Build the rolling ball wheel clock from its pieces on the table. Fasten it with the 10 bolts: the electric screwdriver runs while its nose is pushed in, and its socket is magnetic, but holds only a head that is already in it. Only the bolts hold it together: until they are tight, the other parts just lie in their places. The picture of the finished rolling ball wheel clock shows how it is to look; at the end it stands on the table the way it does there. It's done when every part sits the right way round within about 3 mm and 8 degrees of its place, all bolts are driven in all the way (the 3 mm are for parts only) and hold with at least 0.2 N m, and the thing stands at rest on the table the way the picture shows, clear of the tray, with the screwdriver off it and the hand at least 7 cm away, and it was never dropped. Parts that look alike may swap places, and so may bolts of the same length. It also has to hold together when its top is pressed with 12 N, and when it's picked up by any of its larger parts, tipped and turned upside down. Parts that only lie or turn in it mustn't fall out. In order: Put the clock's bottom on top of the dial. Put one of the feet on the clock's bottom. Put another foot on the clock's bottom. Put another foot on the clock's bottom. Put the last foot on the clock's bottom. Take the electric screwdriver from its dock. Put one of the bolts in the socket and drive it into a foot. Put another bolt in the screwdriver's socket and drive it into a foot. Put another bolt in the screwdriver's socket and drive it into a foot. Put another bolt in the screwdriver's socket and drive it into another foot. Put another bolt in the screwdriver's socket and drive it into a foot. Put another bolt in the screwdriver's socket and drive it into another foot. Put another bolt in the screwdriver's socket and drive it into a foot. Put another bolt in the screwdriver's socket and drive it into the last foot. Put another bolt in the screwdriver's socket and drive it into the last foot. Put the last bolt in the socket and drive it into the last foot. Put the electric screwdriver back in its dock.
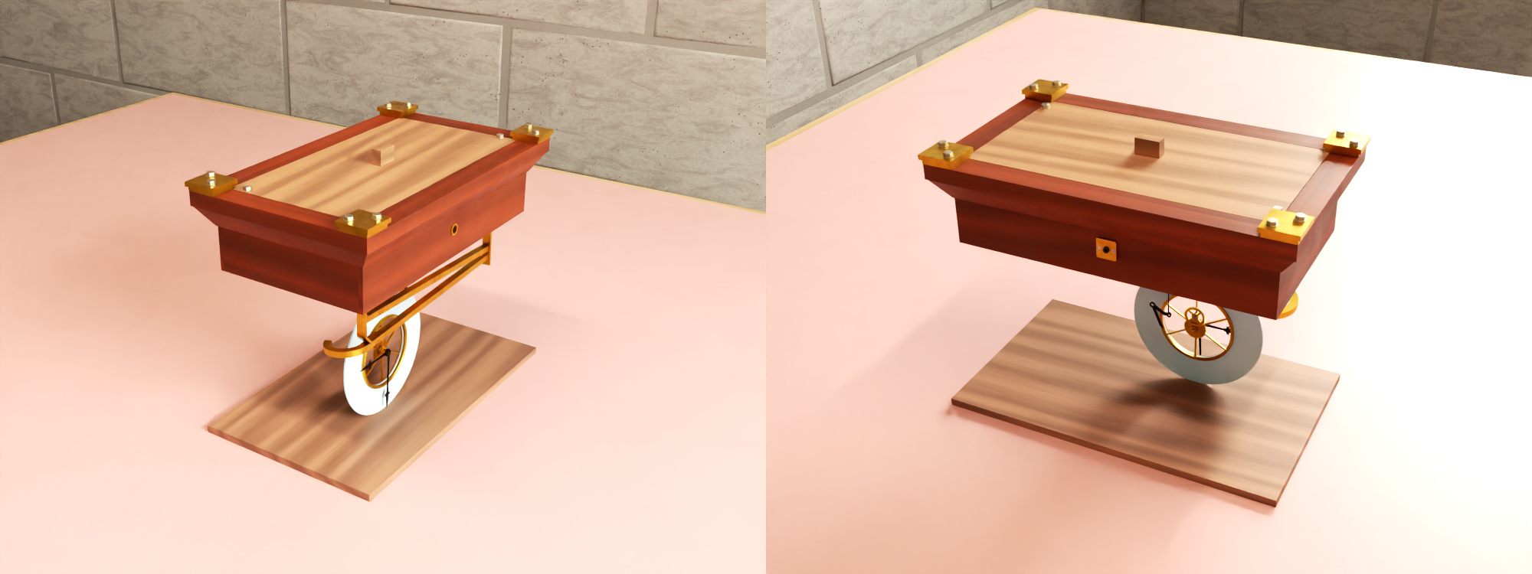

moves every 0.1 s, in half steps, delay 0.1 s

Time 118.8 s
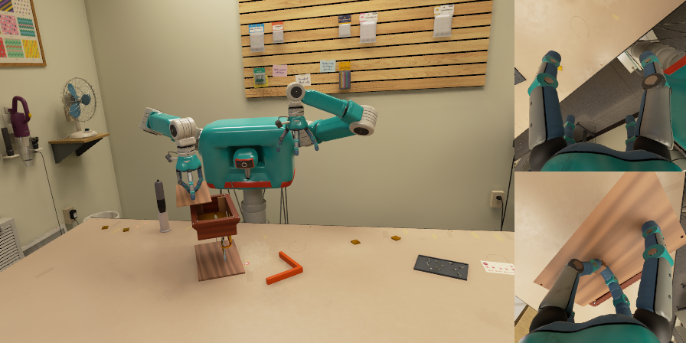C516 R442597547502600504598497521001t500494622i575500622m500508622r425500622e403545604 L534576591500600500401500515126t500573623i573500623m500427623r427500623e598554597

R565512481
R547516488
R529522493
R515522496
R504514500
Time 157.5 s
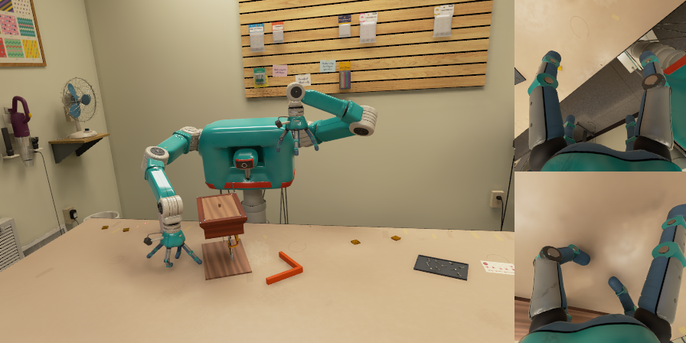C516 R415661541492600502519500598040t500473611i596500608m500526611r404500609e393581602 L533576591500600500401500515126t500573623i573500623m500427623r427500623e598555597

hold
R502500501
hold
Rr499500499
R499498502
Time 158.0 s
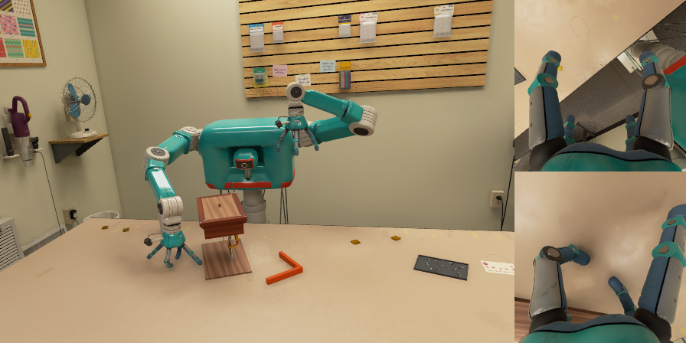C516 R415662541492600502519500598040t500473611i596500608m500526611r404500609e393582602 L533576591500600500401500515126t500573623i573500623m500427623r427500623e598555597

hold
Rr499500499
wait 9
Rr500500499
Rr500500499
Rr500500499
Rr499500498
Rr499500498
Rr499500498
Rr499500498
Rr498500497
Rr498500496
Rr497500495
Rr496500495
Rr496500494
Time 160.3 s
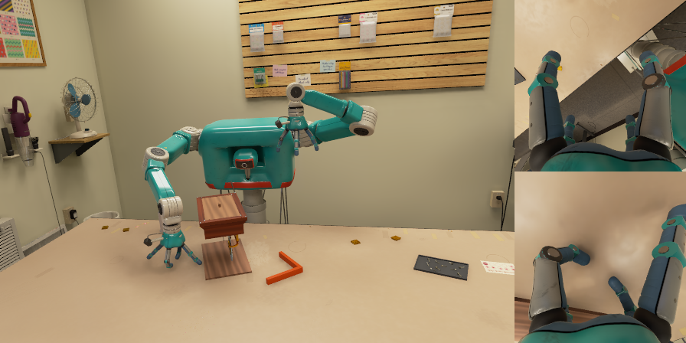C516 R415662541492600502519500598040t500473611i596500608m500526611r403500607e393582602 L533576591500600500401500515126t500573623i573500623m500427623r427500623e598555597

Rr495500494
Rr495500493
Rr496500494
Rr495500493
Rr498500498
Rr500500501
Rr501500501
Rr503500502
Rr502500502
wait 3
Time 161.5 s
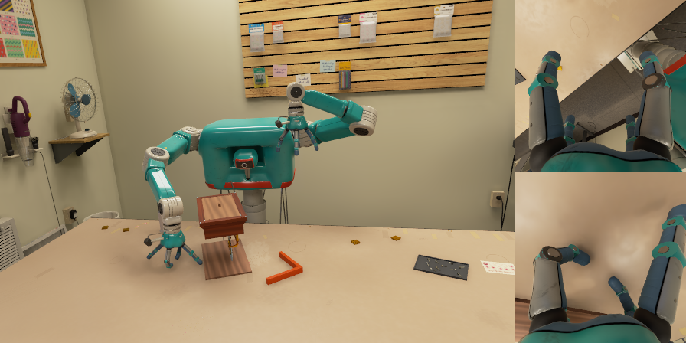C516 R415662541492600502519500598040t500473611i596500608m500526611r403500608e393582602 L533576591500600500401500515126t500573623i573500623m500427623r427500623e598555597

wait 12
R501498503
R503500503
R503500503
R505500502
R510500502
R512500503r501500501
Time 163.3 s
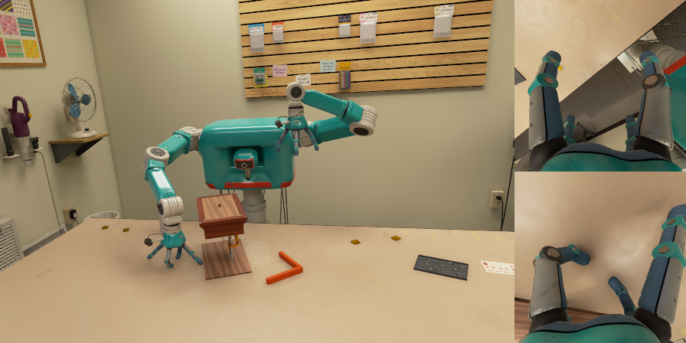C516 R416662541492600502520500598040t500473611i596500608m500526611r403500608e393582602 L533576591500600500401500515126t500573623i573500623m500427623r427500623e598555597

R511500505
R515500506r501500500
R516502507
R519504511r500500499
R519504513501496503500r497500497
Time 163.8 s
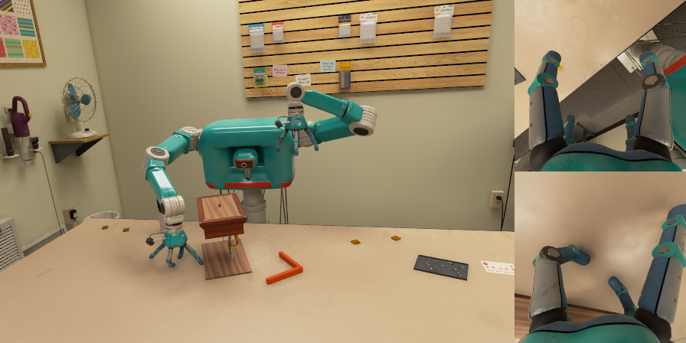C516 R417662541493600501521500598040t500473611i596500608m500526611r408500611e393581602 L533576591500600500401500515126t500573623i573500623m500427623r427500623e598555597

R520504513
R500498500500500500500r494500495 L501498503
Rr493500495
hold
R501496503501496503500r496500497
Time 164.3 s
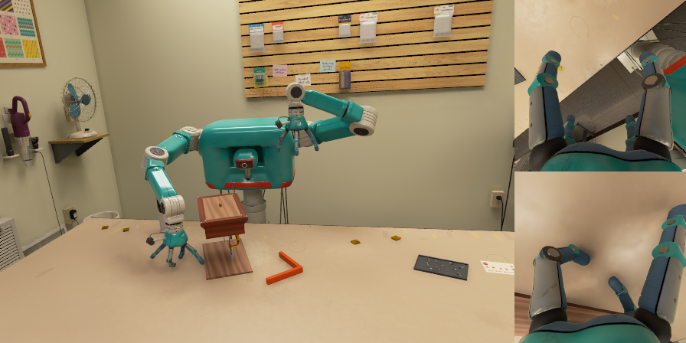C516 R418662541495600500523501597040t500473611i596500608m500526611r405500609e392581602 L533576591500600500401500515126t500573623i573500623m500427623r427500623e598555597

Rr498500499
hold
hold
hold
hold
hold
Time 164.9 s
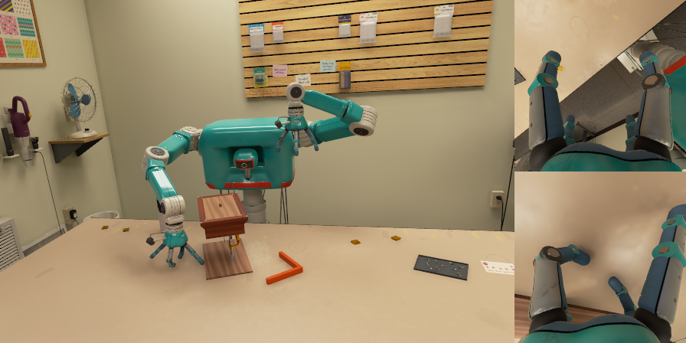C516 R417661541494600501522501598040t500473611i596500608m500526611r405500610e393581602 L533576591500600500401500515126t500573623i573500623m500427623r427500623e598555597

Rr497500497
hold
hold
Rr496500496
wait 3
Rr497500497
hold
hold
Rr498500498
Rr497500498
hold
hold
Rr495500495
hold
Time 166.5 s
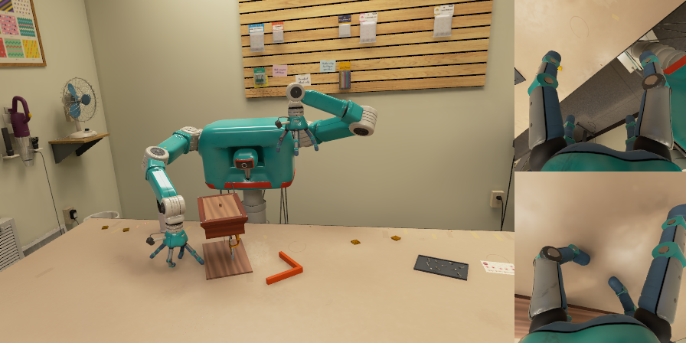C516 R417662541493600501522501598040t500473611i596500608m500526611r405500610e393581602 L533576591500600500401500515126t500573623i573500623m500427623r427500623e598555597

hold
hold
hold
Rr494500494
hold
hold
hold
Rr493500493
hold
hold
Rr493500493
hold
hold
hold
Rr493500493
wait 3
R508494501
R510494502
R514494504r493500492
R515496505
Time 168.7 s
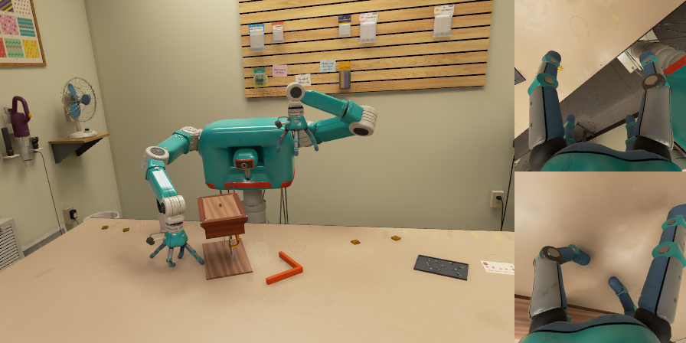C516 R417661541493600501522501598040t500473611i596500608m500526611r405500610e393581602 L533576591500600500401500515126t500573623i573500623m500427623r427500623e598555597

R516496507r492500491
R515496506
R516498509r492500491
R519500511r491500490
R522500510
